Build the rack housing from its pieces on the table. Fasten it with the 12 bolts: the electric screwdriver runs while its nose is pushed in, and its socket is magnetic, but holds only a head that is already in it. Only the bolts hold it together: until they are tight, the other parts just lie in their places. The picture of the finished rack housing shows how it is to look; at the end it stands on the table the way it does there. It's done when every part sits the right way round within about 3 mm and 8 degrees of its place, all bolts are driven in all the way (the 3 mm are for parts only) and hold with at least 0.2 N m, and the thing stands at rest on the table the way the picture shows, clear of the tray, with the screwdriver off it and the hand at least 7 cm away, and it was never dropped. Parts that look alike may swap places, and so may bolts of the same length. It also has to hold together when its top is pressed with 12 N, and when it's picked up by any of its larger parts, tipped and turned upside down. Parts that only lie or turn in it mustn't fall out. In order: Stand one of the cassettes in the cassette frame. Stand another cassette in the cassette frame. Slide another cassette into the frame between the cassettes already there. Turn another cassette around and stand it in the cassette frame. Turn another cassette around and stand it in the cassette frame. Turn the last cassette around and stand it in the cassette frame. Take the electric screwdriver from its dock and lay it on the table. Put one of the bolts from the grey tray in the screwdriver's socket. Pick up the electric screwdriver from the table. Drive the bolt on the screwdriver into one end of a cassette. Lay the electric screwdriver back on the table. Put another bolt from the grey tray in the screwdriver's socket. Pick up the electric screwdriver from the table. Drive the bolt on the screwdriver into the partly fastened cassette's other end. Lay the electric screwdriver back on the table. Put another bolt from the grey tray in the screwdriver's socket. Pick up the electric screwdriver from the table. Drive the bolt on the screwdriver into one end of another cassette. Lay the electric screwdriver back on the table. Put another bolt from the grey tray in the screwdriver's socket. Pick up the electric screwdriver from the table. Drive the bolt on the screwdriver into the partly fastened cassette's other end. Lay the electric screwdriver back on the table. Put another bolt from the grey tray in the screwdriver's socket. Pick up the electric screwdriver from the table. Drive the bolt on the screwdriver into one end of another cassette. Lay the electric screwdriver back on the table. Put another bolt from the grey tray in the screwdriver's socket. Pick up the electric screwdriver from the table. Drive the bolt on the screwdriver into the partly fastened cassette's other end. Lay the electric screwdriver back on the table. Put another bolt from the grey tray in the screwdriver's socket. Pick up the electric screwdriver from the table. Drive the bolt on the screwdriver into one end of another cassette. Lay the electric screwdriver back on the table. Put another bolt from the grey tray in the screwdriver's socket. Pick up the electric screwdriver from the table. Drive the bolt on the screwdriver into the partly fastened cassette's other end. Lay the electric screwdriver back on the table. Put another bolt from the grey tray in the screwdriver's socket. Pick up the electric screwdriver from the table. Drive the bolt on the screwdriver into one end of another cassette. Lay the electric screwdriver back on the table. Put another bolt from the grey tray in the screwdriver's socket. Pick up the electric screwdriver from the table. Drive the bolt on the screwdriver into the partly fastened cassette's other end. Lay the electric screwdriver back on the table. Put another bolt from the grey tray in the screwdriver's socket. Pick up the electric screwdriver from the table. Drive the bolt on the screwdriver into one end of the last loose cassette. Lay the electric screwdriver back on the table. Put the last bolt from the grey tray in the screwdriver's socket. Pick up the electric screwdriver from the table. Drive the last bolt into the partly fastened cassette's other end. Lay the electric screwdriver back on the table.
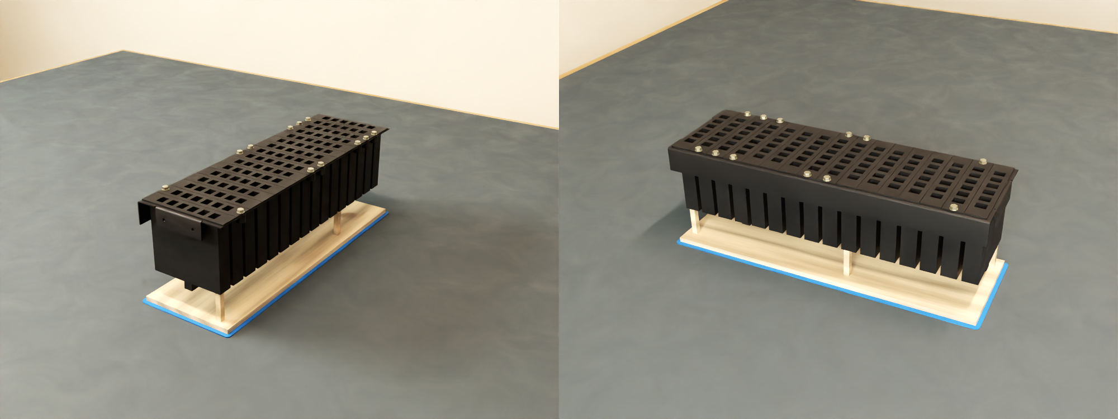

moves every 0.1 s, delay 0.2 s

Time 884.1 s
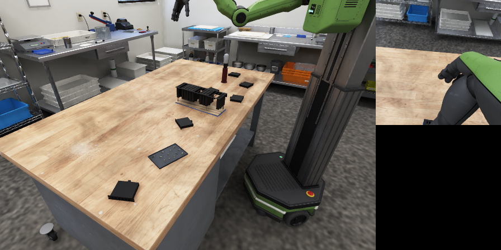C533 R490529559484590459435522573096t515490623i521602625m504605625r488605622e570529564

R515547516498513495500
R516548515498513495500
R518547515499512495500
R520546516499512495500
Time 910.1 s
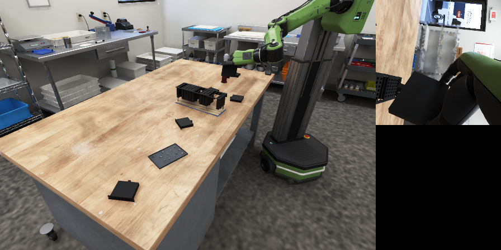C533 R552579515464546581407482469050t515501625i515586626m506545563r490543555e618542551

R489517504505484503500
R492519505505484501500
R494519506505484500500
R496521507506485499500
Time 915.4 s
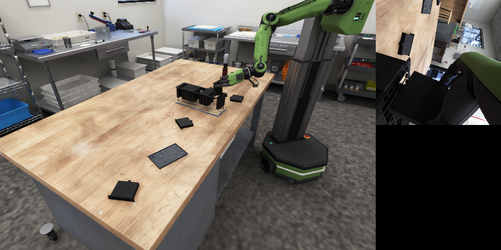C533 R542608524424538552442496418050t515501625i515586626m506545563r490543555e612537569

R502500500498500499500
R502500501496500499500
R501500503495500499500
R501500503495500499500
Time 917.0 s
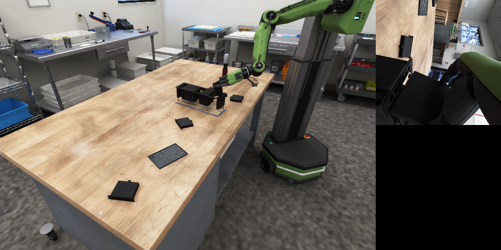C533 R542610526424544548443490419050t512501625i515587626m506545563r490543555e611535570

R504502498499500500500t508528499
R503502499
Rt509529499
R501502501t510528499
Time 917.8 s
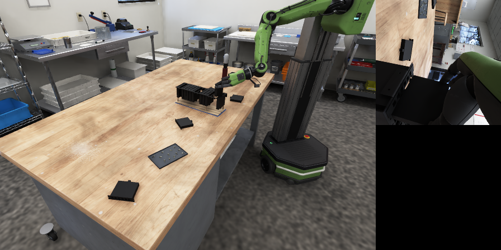C533 R545610524424545548443490419049t511502625i514587625m506545563r490543555e611535569

hold
R500501500t511528499i502471496
hold
hold
Rt512529499i502472497
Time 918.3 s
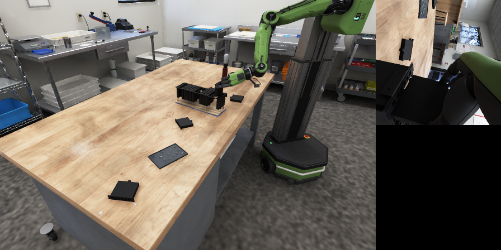C533 R545610524424544548443490418049t512501625i515587625m506545563r490543555e611535569

hold
R500500500500500500500
R500500500502500500500
R499499499503501501500
R499497498504501501500
R499496499503500502500
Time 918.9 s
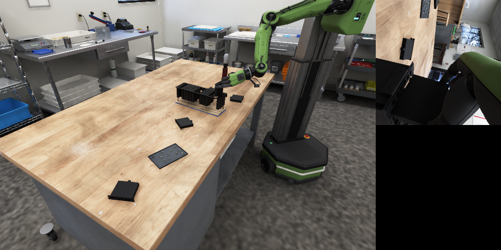C533 R544610524424542549443493418050t514501625i514587625m506545563r490543555e612536569

R498494500502500502500t507529499
R498493500502500503500t504529499
R498492501502500503500t499529499
R500492501501500503500t496529499
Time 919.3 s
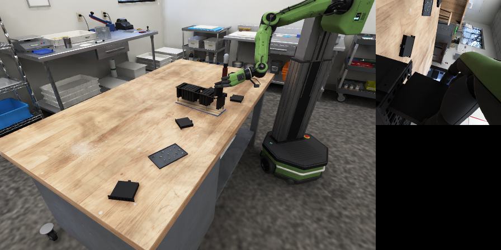C533 R544608524423538552443496418049t523501625i514586625m506545563r490543555e612537569

R501493500
R501495500501500502500t496529499
Rt496529499
R500499500
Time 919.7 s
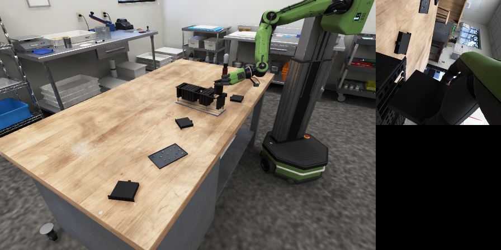C533 R543605524422534552443495418049t521501625i514586625m506545563r490543555e611535568

hold
hold
Rt498528499
hold
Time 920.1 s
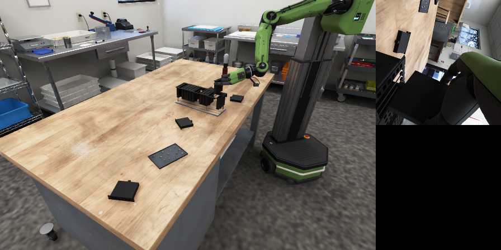C533 R543605524422533553443495418049t518501625i514586625m506545563r490543555e611535568

hold
Rt498528499i503471497
hold
hold
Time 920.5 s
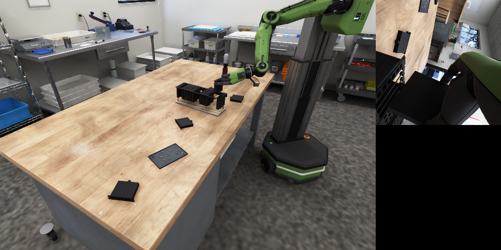C533 R543605524422533553443495418049t517501625i514587626m506545563r490543555e611535568

Ri503471496
hold
hold
hold
hold
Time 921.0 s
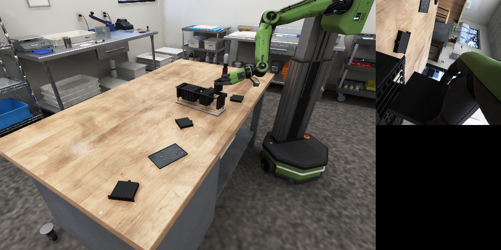C533 R543605524422533553443495418050t515501625i515586626m506545563r490543555e611535568

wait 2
Rt499529499
hold
R500501500501500499500
R501503499503499499500
R501504498504499498500t501529499
R501504499503499498500
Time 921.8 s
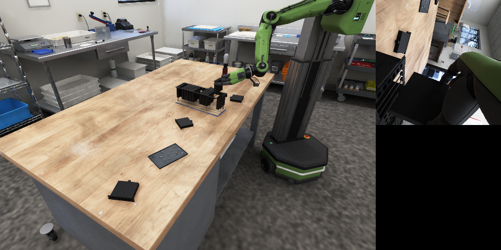C533 R543605524422533553443496418050t514501625i515586626m506545563r490543555e611535568

R500504500500500498500
R499504501
R499504502499500498500
R500503501
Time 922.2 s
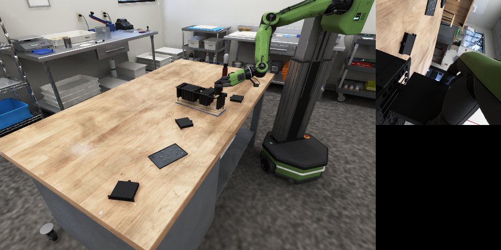C533 R543607524422534553444500417050t514501625i515586626m506545563r490543555e612537568

R501502500
R501502500498500499500
R501503501496500499500t502529499
R501502502495499499500t504529499
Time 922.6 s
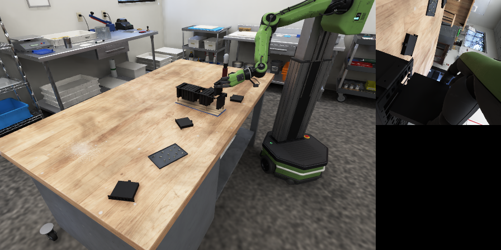C533 R543608524423535553444500417050t513501625i514586626m506545563r490543555e612538569

R501502503495499499500
hold
R499502501t506528499
R498502502
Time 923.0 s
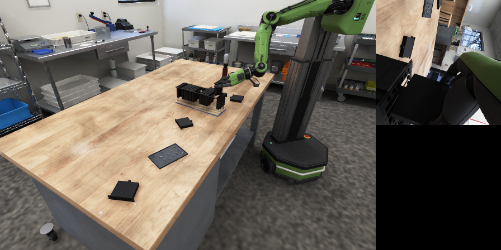C533 R544608524423539550444495417049t511501625i514587626m506545563r490543555e611535569

R498502503
R498502503t507529499
R498503503
R498504502499500499500
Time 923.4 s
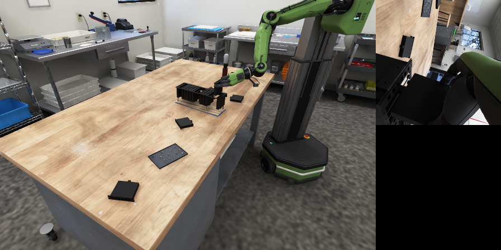C533 R543608525422539549444495417050t512501625i514586626m506545563r490543555e611535569

R500505501
R499501499500500500500
hold
R499501500t507529499
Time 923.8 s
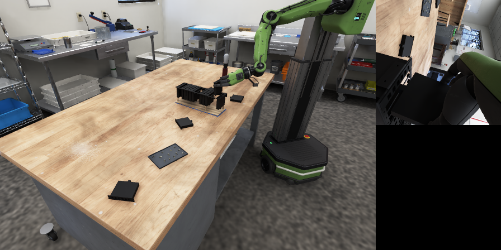C533 R543608525423540549444494417049t512501625i513587625m506545563r490543555e611535569

Ri503472496
hold
hold
hold
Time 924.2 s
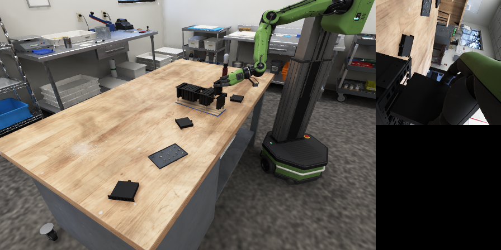C533 R543608525422539550444494417050t513501625i514586626m506545563r490543555e611535569

hold
R501502500502500499500
R502503499503500499500
R502503497504500499500
R502502497505500500500t506529499
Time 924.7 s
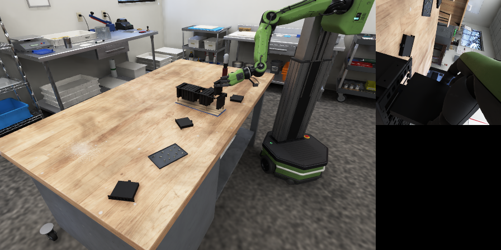C533 R543608525422538550444496417050t513501625i513586625m506545563r490543555e611535569

R501500499504500500500
R500498500503500501500
R500496500502500502500
R500494500502500502500t502530499i503473497
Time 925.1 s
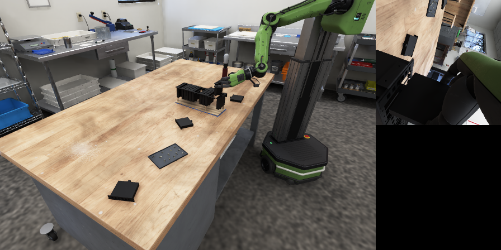C533 R544608524422535553444501417050t516501625i514586625m506545563r490543555e612537569

R501494500501500502500t499530499
R502495499
R502496499500501501500t498529499
R501497500501501501500
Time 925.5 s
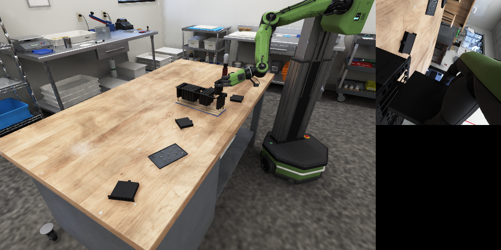C533 R544606524421532553444501417050t518501625i514586626m506545563r490543555e612536568

hold
hold
Rt499529499
hold
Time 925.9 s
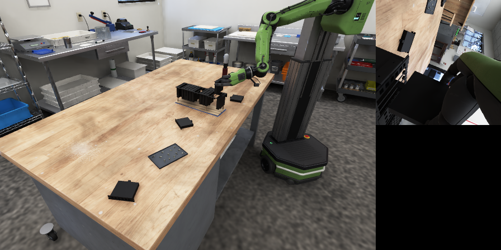C533 R544605524422530554444501417050t516501625i514586626m506545563r490543555e612536568

Ri503472497
hold
hold
Ri503472496
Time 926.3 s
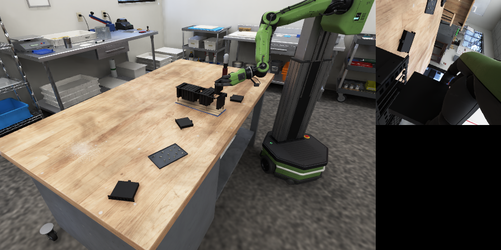C533 R544605524422530554444501417050t515501625i515586626m506545563r490543555e612536568

hold
hold
hold
hold
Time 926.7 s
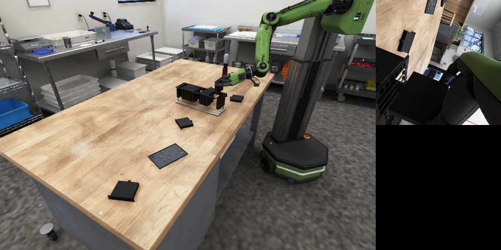C533 R544605524422530554444501417050t515501625i516586626m506545563r490543555e612536568

hold
hold
Rt501529499
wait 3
R500500500498500500500
R499501499497500499500
R499502499497500499500
R499503500497500499500t502529499
R499504501498500498500
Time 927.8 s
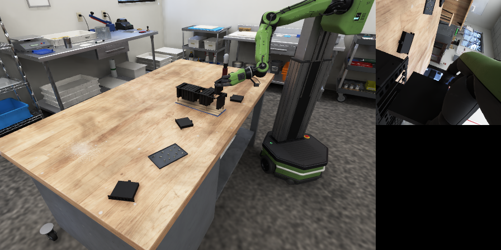C533 R544606524422532553444500417050t515501625i516586626m506545563r490543555e612536568

R499504501499500498500
R499503501499500498500
R499503501
R501502500499500499500
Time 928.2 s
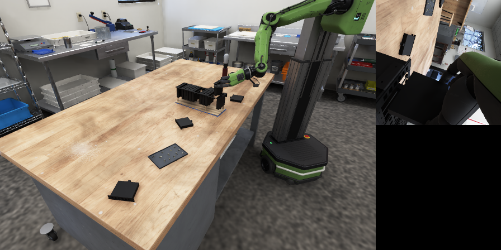C533 R543607524423536552444498417050t516501625i516586626m506545563r490543555e612537569

hold
R502500501498499500500
R502501502496499500500
R501501502495500500500
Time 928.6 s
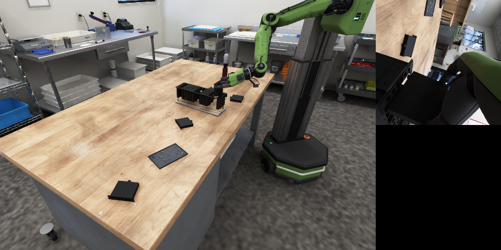C533 R543608524423537552444498417050t516501625i516586626m506545563r490543555e612537569

R501500502495500500500
R500500501497500500500i501472496
R499499501
R499500502
